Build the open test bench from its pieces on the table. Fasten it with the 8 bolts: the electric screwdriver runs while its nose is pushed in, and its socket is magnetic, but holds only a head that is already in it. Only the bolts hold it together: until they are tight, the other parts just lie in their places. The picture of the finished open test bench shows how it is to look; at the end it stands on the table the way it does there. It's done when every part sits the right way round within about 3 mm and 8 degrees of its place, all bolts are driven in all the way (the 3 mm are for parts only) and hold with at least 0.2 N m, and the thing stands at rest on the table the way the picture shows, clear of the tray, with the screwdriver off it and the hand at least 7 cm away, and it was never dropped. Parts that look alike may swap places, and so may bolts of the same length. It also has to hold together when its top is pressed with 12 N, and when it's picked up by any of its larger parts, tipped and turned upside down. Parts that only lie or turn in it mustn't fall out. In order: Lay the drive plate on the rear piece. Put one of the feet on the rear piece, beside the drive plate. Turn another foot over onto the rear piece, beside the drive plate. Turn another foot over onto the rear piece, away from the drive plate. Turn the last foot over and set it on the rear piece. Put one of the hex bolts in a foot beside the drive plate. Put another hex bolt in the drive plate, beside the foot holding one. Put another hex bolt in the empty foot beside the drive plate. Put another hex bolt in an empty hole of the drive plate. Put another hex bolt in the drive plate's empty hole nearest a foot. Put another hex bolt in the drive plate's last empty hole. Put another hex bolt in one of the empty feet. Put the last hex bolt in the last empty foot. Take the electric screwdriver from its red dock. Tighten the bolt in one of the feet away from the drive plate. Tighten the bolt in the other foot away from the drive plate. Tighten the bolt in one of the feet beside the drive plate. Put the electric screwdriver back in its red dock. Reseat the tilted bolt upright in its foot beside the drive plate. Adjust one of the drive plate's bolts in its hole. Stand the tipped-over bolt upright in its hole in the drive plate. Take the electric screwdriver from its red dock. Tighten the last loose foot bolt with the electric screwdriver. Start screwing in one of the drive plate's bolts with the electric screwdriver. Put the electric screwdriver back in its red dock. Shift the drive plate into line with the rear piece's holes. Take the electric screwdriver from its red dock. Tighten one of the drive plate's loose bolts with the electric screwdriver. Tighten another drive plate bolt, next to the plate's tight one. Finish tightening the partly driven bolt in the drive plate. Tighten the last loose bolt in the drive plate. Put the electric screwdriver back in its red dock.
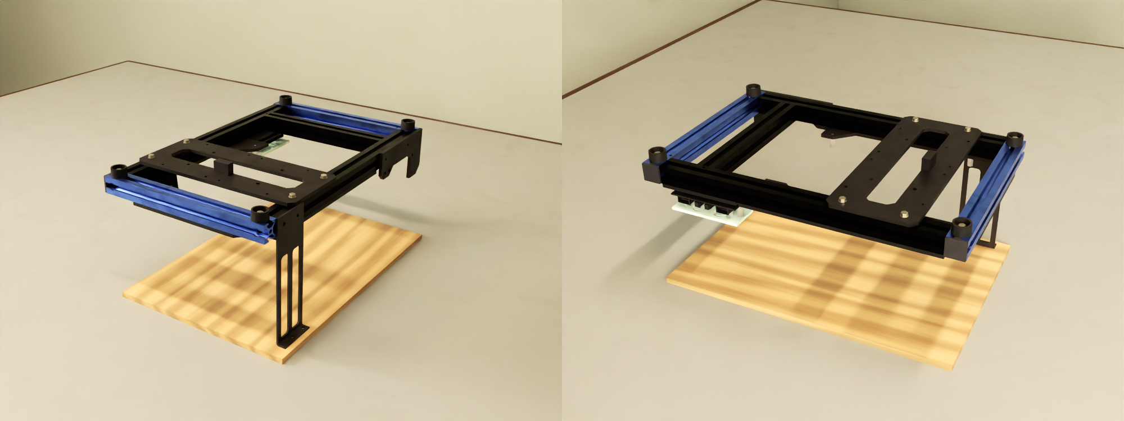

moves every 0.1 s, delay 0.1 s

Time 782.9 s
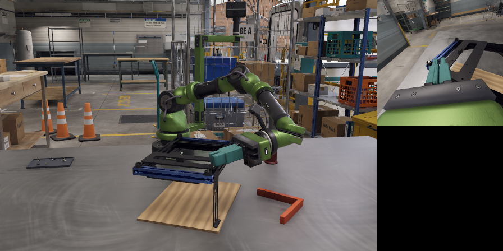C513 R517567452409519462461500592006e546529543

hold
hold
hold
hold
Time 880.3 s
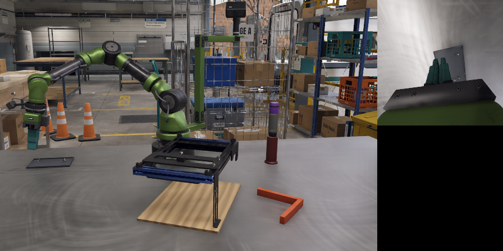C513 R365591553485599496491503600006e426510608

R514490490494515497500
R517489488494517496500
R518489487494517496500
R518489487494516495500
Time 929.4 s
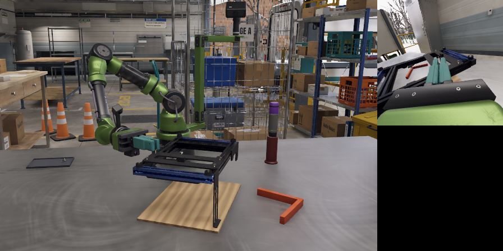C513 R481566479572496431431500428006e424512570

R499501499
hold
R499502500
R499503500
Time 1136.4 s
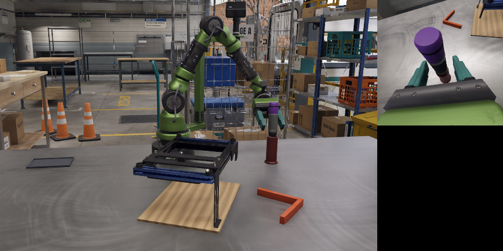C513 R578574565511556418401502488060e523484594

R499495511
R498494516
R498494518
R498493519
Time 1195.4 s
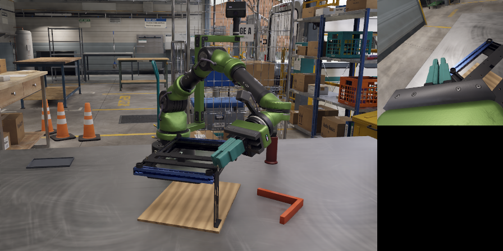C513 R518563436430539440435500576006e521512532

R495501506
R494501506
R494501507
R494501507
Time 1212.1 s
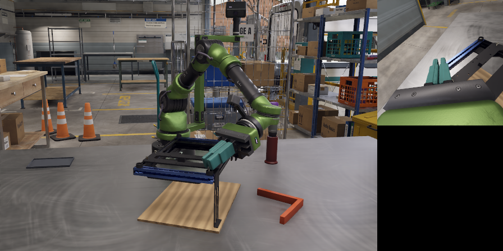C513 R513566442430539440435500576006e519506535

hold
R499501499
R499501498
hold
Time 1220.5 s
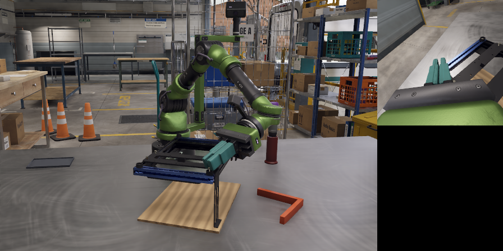C513 R514566441430539440435500576006e519507534

hold
R500500500
hold
hold
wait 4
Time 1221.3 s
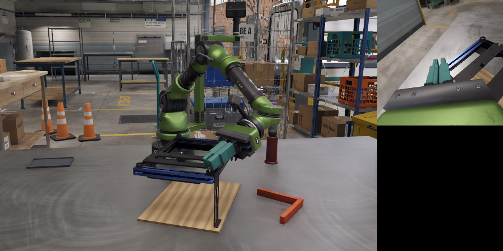C513 R514566441430539440435500576006e519507534

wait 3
R500501500
hold
hold
R501502500
R501502501
hold
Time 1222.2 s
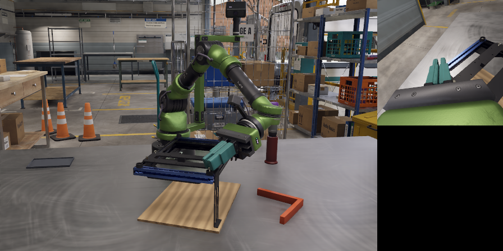C513 R514566441430539440435500576006e519507534

hold
hold
hold
hold
hold
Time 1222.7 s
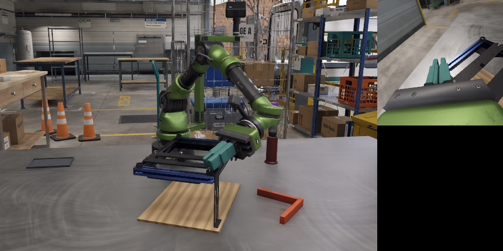C513 R514566441430538440435500576006e519507534

hold
hold
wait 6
R502502501
hold
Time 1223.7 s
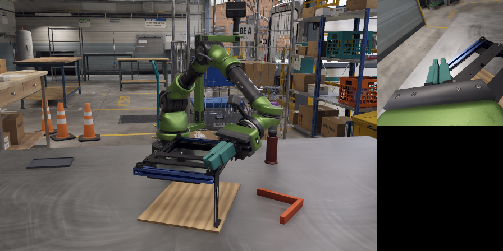C513 R514566441430538440435500576006e519507534

R502501502
R501501503
R500501502
R499501501
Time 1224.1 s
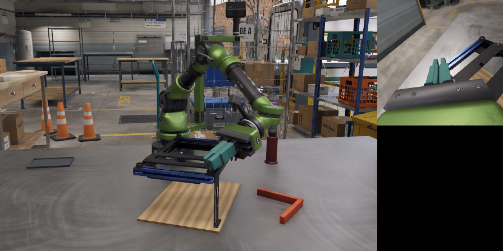C513 R514566442430539440435500576006e519507535

R498501500
R498501499
R498501498
R499501498
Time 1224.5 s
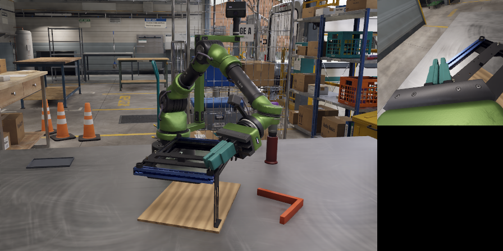C513 R514566442430539440435500576006e519507535

R500501498
hold
R501501499
R501501500
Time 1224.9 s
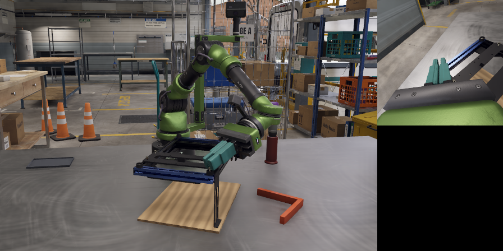C513 R514566441430539440435500576006e519507534

R500501500
hold
R500502500
hold
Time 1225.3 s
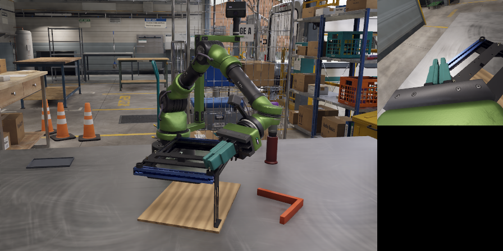C513 R514566441430539440435500576006e519507534

hold
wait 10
R500501500
R500498500
R501495499
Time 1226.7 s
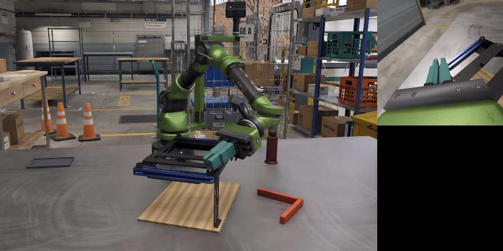C513 R514566441430539440435500576006e519507535

R501491497
R504493494
R508496492
R509499491
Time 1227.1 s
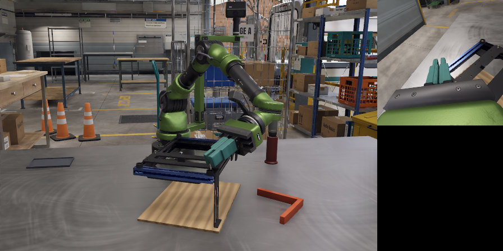C513 R515564440430539440435500576006e519507534

R508499490
R506499492
R504499494
R502499496
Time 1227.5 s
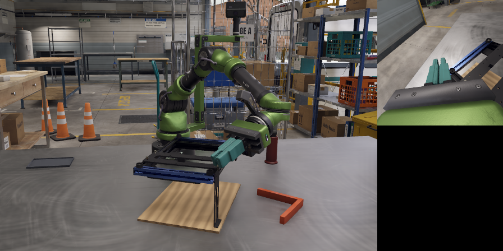C513 R518563436430539440435500576006e521512532

R501500498
R501500499
hold
hold
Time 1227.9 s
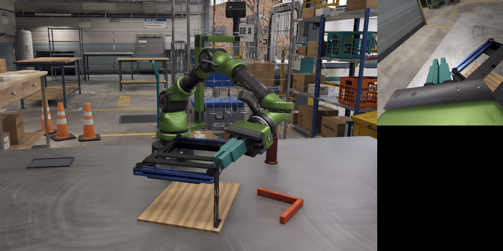C513 R519563435430539440435500576006e522513532

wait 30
R499500501
R498500502
R497500503
R496501505
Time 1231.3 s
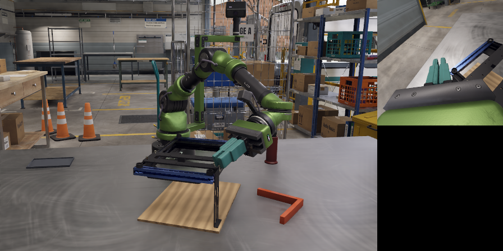C513 R519563435430539440435500576006e522512532

R496501506
R495501507
R495502508e494492502
R495501508
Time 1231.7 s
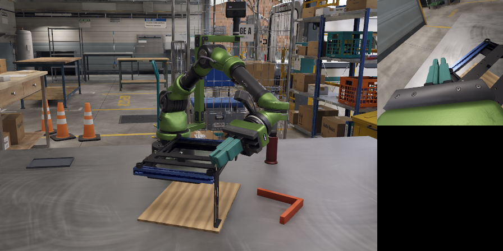C513 R517563438430539440435500576006e521510534

R495501508
R495502507
R496503505
R498504503
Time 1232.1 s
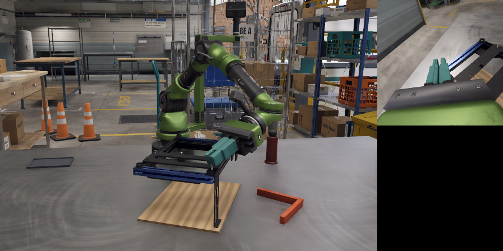C513 R515564441430539440435500576006e518506535

R500503501
R501503500
R500502500
R500501501
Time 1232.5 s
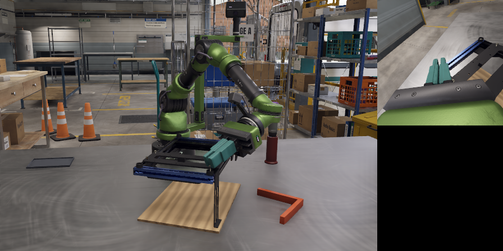C513 R514565442430539440435500576006e519506535

hold
hold
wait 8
R500501499
R500502499
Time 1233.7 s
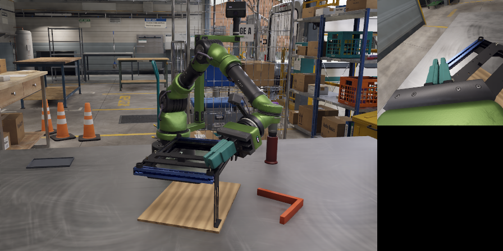C513 R514566442430539440435500576006e519506535

R499503500
R499502500
R500503500
hold
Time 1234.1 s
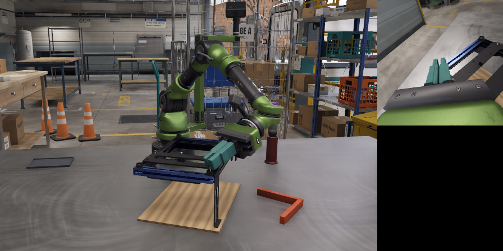C513 R514566442430539440435500576006e519507535

R500504500
hold
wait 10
R501503500
hold
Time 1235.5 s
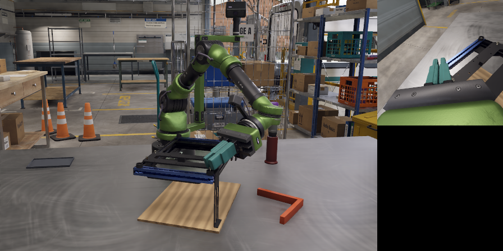C513 R514566442430538440435500576006e519507535

R501503502
hold
R501503503
R500503503
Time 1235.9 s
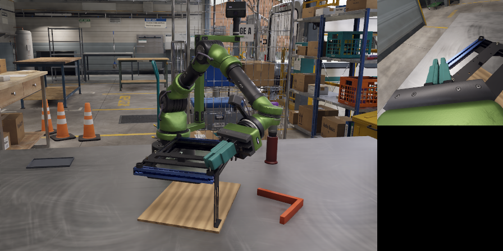C513 R514566442430538440435501576006e519507535

R499503502
hold
R498503500
R498503499
R499503499
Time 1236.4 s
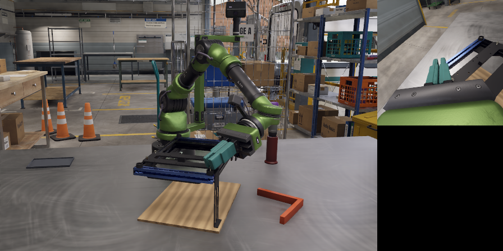C513 R514566442430539439435501576006e519506535

R500503498
R501503499
R501504500
hold
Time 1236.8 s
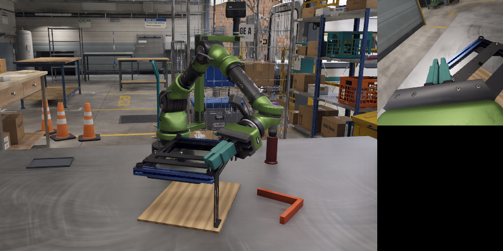C513 R514566442430539440435500576006e519507535

R500504501
hold
hold
hold
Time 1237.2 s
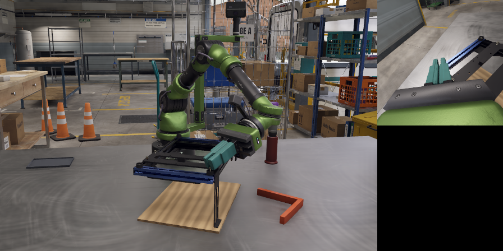C513 R514566442430538440435501576006e519507535

R500504500
hold
hold
hold
hold
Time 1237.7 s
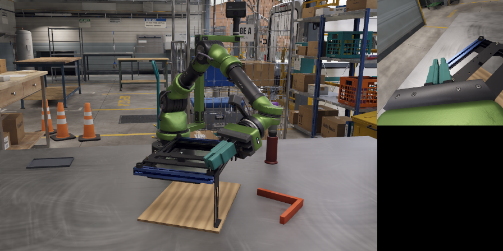C513 R514566442430538440435500576006e519507535

hold
hold
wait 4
R500502500
R501499500
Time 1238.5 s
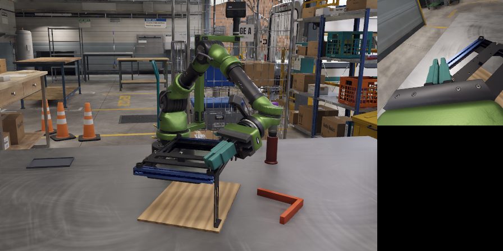C513 R514566442430538440435500576006e519507535

R501495499
R502491498
R505492494
R508495491
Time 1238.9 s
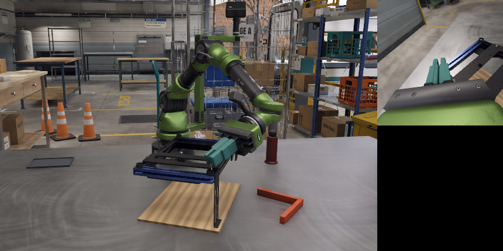C513 R515564441430539440435500576006e519506535

R508499491
R507499491
R505499493
R503499495
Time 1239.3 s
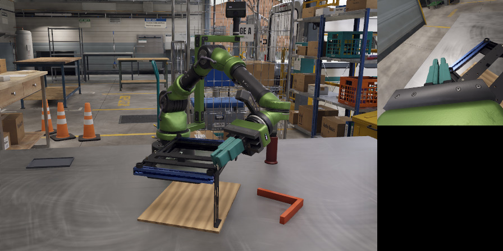C513 R518563437430539440435500576006e521510533

R502500496
hold
R501500499
hold
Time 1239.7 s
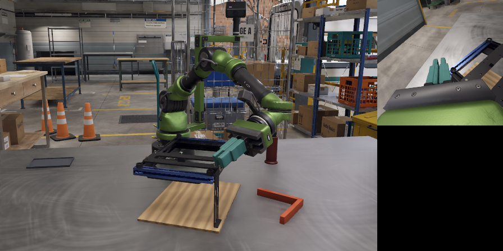C513 R519563436430539440435500576006e522512532

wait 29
R499500501
R498501502
R497501503
R495500505
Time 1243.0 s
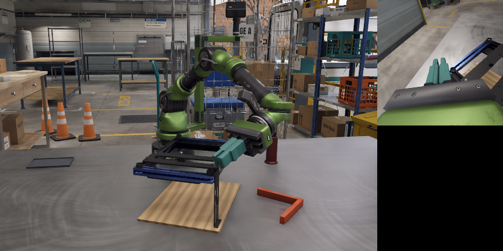C513 R519563436430539440435500576006e521512532

R494501506
R494502506
R493502506
R493502506
